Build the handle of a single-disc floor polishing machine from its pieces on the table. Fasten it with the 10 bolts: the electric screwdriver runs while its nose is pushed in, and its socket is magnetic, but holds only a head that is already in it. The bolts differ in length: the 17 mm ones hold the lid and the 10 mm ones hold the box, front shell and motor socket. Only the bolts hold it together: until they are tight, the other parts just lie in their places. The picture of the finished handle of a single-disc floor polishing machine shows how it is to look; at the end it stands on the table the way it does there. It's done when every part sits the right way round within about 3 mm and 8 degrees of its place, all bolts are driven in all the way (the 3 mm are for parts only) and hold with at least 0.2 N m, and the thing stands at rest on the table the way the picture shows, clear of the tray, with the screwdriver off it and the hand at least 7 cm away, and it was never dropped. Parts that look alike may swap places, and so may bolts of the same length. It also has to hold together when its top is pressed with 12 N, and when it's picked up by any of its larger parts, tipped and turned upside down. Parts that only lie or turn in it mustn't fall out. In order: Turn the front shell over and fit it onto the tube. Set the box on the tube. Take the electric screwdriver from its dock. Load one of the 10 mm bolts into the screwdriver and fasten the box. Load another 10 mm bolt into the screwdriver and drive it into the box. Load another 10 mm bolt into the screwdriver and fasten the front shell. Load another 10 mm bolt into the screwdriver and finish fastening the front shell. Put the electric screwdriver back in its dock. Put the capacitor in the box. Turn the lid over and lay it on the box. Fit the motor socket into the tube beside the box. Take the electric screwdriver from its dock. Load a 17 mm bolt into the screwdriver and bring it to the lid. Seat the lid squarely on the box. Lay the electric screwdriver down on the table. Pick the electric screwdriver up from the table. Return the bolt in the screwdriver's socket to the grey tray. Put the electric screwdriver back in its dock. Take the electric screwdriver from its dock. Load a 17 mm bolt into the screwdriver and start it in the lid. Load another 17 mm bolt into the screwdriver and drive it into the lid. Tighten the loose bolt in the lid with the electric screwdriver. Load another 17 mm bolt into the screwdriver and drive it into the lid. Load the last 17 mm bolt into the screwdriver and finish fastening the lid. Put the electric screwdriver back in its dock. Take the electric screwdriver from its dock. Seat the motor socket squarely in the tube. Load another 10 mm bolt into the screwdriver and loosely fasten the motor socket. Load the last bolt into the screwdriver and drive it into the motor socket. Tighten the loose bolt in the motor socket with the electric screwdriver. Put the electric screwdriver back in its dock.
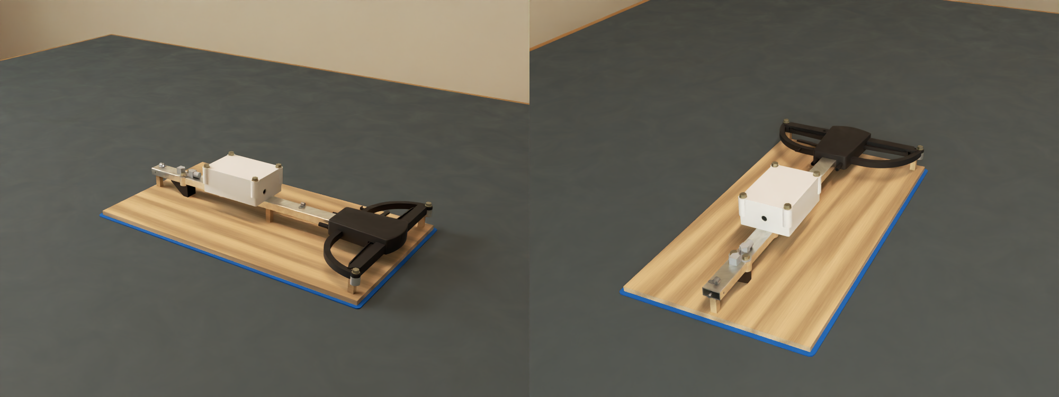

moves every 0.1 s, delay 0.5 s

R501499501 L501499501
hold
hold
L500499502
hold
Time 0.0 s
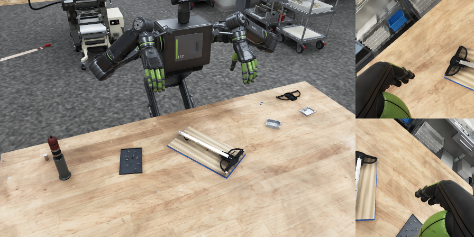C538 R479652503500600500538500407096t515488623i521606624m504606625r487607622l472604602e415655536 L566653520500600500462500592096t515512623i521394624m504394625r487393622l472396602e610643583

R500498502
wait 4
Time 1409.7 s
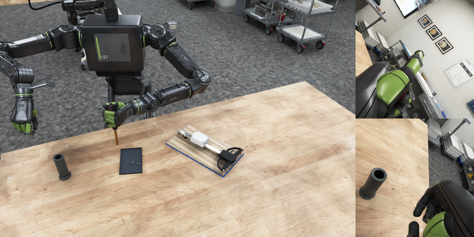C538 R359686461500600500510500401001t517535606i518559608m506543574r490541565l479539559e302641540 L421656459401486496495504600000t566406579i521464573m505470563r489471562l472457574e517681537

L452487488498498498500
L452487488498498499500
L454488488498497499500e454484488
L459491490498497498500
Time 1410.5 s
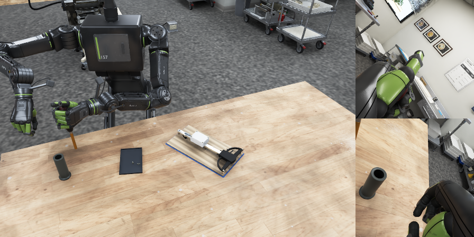C538 R359686461500600500510500401001t517535606i518559608m506543574r490541565l479539559e302641540 L379648445401489491490511599000t566406579i521464573m505470563r489471562l472457574e472685525

hold
hold
hold
hold
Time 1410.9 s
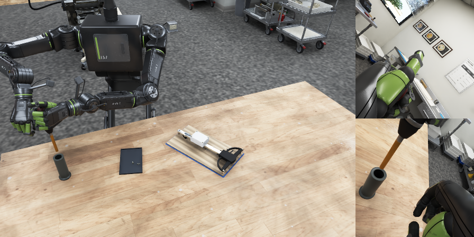C538 R359687461500600500510500401001t517535606i518559608m506543574r490541565l479539559e302641540 L369647442401490490488512599000t566406579i521464573m505470563r489471562l472457574e464680523

Li500500496
hold
hold
hold
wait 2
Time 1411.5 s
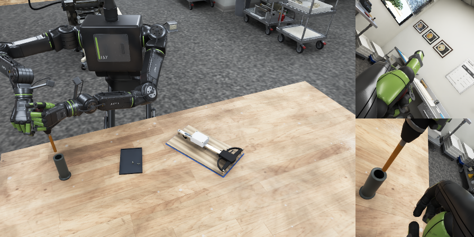C538 R359686461500600500510500401001t517535606i518559608m506543574r490541565l479539559e302641540 L369647442401490489488512599000t566406579i521464573m505470563r489471562l472457574e464680523

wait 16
L501500501
L502504501e503498498
L504508500
L504511500499499500500e505500500
L504511500
L502510501
L501508502
L501505502
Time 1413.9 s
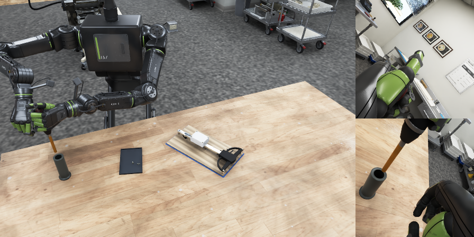C538 R359687461500600500510500401001t517535606i518559608m506543574r490541565l479539559e302641540 L369649442401490489488512599000t566406579i521464573m505470563r489471562l472457574e465681523

L501501502
hold
hold
Li500500495
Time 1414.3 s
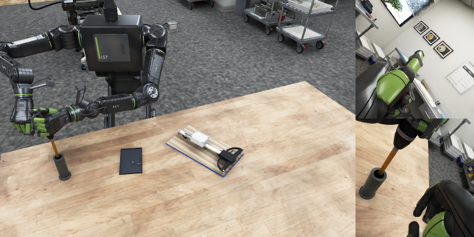C538 R359686461500600500510500401001t517535606i518559608m506543574r490541565l479539559e302641540 L370654442401489488487513598000t566406579i521464573m505470563r489471562l472457574e466682524

hold
hold
L501499501
L501503502
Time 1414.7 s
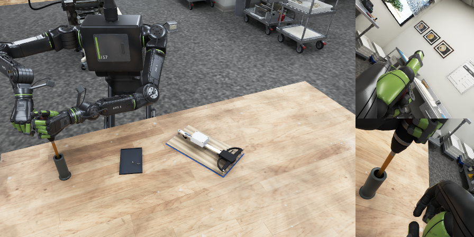C538 R359686461500600500510500401001t517535606i518559608m506543574r490541565l479539559e302641540 L370656442401489488487513598000t566406579i521464572m505471563r489471561l472457574e466682524

L501508502
L501515502
L501521501
L501525501
L501526502
L501526502
L501523501500500499500
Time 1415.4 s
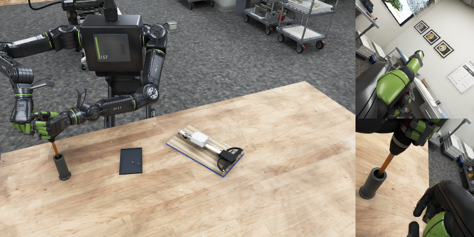C538 R359686461500600500510500401001t517535606i518559608m506543574r490541565l479539559e302641540 L370658442401489488487513598000t566406579i521464572m505471562r489471561l472457574e466684525

L500518501
L500514502
L501510502
L502507501
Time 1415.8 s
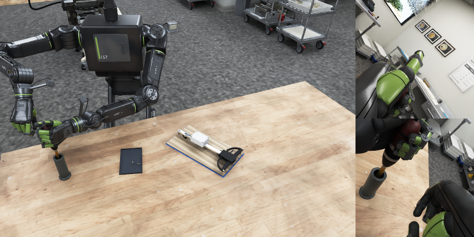C538 R359686461500600500510500401001t517535606i518559608m506543574r490541565l479539559e302641540 L370671442401489489487513598000t566406579i521464572m505471562r489471561l472457574e465686527

L501503501
L501501501
hold
hold
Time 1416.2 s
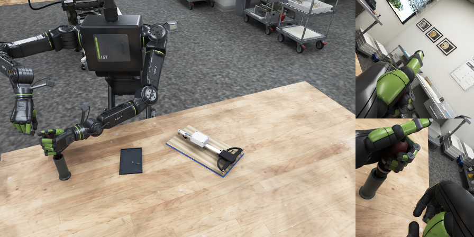C538 R359686461500600500510500401001t517535606i518559608m506543574r490541565l479539559e302641540 L370678442401490489487513598000t566406579i521464572m505471562r489471561l472457574e464687528

hold
L501498502
hold
L501499502500500500500t499500501m500498496
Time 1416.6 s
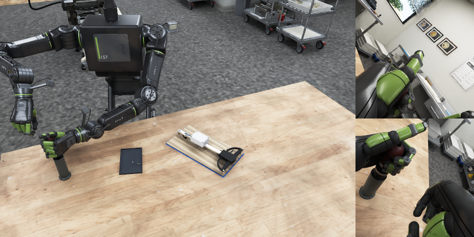C538 R359686461500600500510500401001t517535606i518559608m506543574r490541565l479539559e302641540 L370680442401490489487513598000t566406579i521464572m505471562r489471561l472457574e464687528

Li501496501m500496502r500496501l500499499
Li501489507m500484518r499485516l500497498
Lt499499500i501484510m500474524r499480519l499494498
Li500486506m500477518r499478516
Lt498499500i500490502m500484508r499484507l499497496
Li501483511m499487512r499485513l499494504
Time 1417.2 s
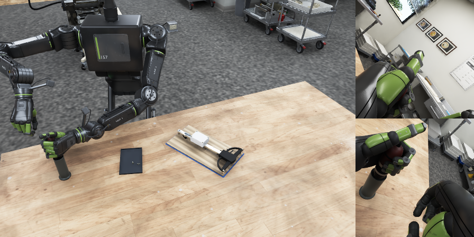C538 R359686461500600500510500401001t517535606i518559608m506543574r490541565l479539559e302641540 L370680442401490489488513598000t567406580i522462575m505469565r489470564l472456575e464687528

Lt499499500i501478515m500490513r500487516l499492507
Li500484511m500490513l498489509
Li500495505m500493507l499493507
Li500492507m500483510r499487508l498489508
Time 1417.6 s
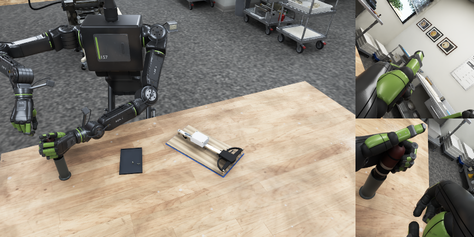C538 R359686461500600500510500401001t517535606i518559608m506543574r490541565l479539559e302641540 L370681442401490489487513598000t566405580i522447584m505444587r488447582l471451575e464687528

Lm500486508r499487507l499492506
Lm500489505
Li500498501r500497502
Lr500499501
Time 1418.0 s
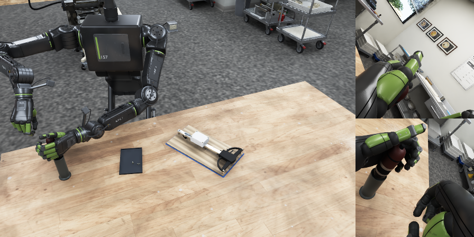C538 R359686461500600500510500401001t517535606i518559608m506543574r490541565l479539559e302641540 L370680442401490489487513598000t565404580i523427599m505430604r488434599l469439586e464687528

hold
hold
hold
hold
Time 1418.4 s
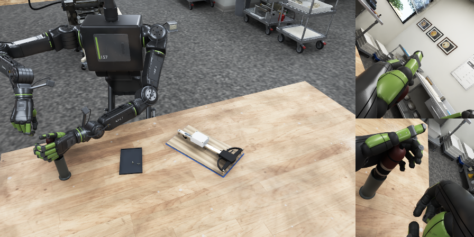C538 R359686461500600500510500401001t517535606i518559608m506543574r490541565l479539559e302641540 L370680442401490489487513598000t565404580i523420605m505416611r487422606l468432591e464687528

hold
Li501496503m500498501
Lt501502502i503476509m500485508r499494503l500498501
Lt503505504i507453503m500458507r497473509l497487507
Lt505506504i509447489m501439492r493449502l491466506
L500498501500500501500t504505503i508463482m501449482r492447490l485455495
Lm501473483r494461479l487464487
Lt500502502i502493492m500490489l492481487
Lr499493491
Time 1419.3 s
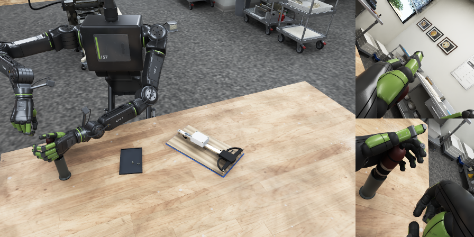C538 R359686461500600500510500401001t517535606i518559608m506543574r490541565l479539559e302641540 L370680442401490489487513598009t566407583i528382613m505385620r485403614l467423597e464687528

Ll499497495
hold
hold
hold
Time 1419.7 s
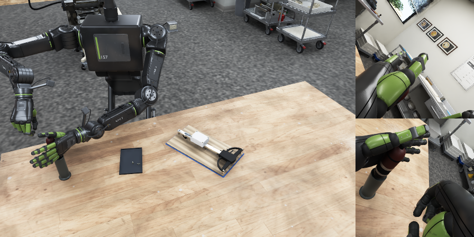C538 R359686461500600500510500401001t517535606i518559608m506543574r490541565l479539559e302641540 L370680442401490489487513598046t569411585i534356595m506345601r478354596l452380586e464687528

hold
hold
hold
hold
hold
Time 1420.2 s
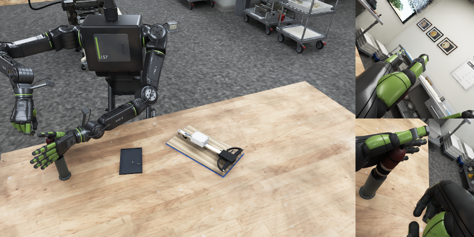C538 R359686461500600500510500401001t517535606i518559608m506543574r490541565l479539559e302641540 L370680442401490489487513598047t569412586i534354593m506346601r478355597l451378585e464687528

hold
L503498500i498511512m500510510r501509509l502507507e503496496
L507498498m500510510r501509509
L514499495r500507506l501506505
L522499493i501494493m500493492r499493493l498495494e517491492
L527499491t498499500i501495495m500494494r499495494l499496495
L529499490t496498500i500498498m500499498r500499498l500498498
L525499492t495497499i500503502m500504503r501505504l501502501
L518499494t495497499m500502501r501509507
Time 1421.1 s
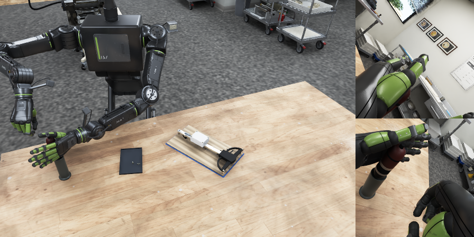C538 R359686461500600500510500401001t517535606i518559608m506543574r490541565l479539559e302641540 L373680440401490489487513598034t569412586i532367608m506358614r479366609l454388595e466686526

L510499497t496497498m500500499r501509507
Lt497498499i500499498m500499498r501509507l500499498
L502498501t497498499r501509506
Li500497497m500497497r501507504l499497497
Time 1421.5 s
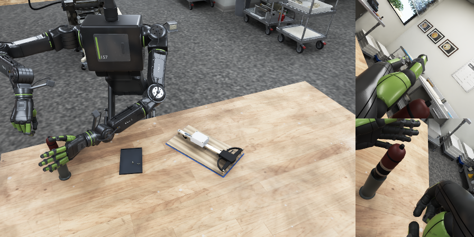C538 R359686461500600500510500401001t517535606i518559608m506543574r490541565l479539559e302641540 L384681436401490489487513598032t565410586i532366607m506359615r478364606l454387595e475682523

Lm500496496r501505503
Li501495495m500495495r501505502l499496496
Li501495495m500494494l499496496
Li501495495m500494494r500503501l499496496
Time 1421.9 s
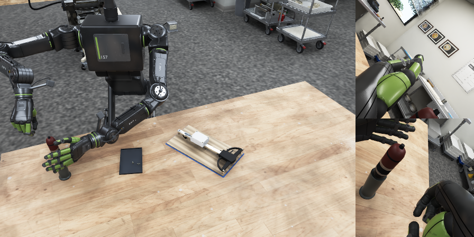C538 R359686461500600500510500401001t517535606i518559608m506543574r490541565l479539559e302641540 L386681435401490489487513598025t561407584i532370610m506363618r480375615l454390597e477681523

Lr500504502
Lm500495495r500504502
Li500496496r500504501
Lr500503501
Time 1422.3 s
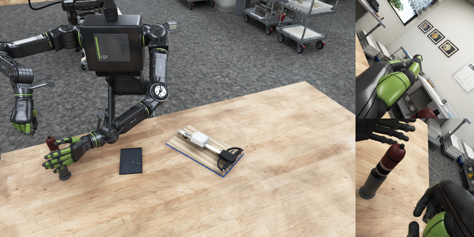C538 R359686461500600500510500401001t517535606i518559608m506543574r490541565l479539559e302641540 L386681435401490489487513598026t560406584i532369609m506362617r481383618l454389596e477681523

Lr501504501
Lr501504502
Lm500496496r501504501l499497496
Lr500503501
